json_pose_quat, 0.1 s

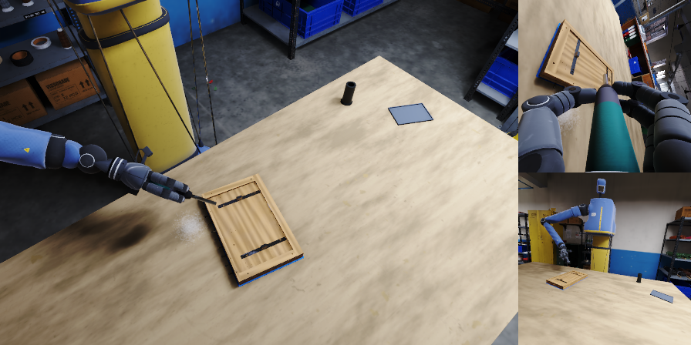R 578 -186 142, 69 61 -38, 58 -15 80, 20, tips 0 -22 157, 15 20 159, -15 21 158. Base. Camera 1115 -348 954, -47 37 -80, 61 79 1
{"arm": {"position": [0.578, -0.186, 0.142], "rotation": [0.087, 0.526, 0.644, 0.548], "gripper": 0.020, "thumb": [0.000, -0.022, 0.157], "index": [0.015, 0.020, 0.159], "middle": [-0.015, 0.021, 0.158]}, "base": [0.000, 0.000, 0.000]}

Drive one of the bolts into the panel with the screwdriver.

{"arm": {"position": [0.557, -0.219, 0.128], "rotation": [-0.025, 0.587, 0.634, 0.502], "gripper": 0.005, "thumb": [0.000, -0.007, 0.150], "index": [0.015, 0.010, 0.155], "middle": [-0.015, 0.009, 0.152]}}
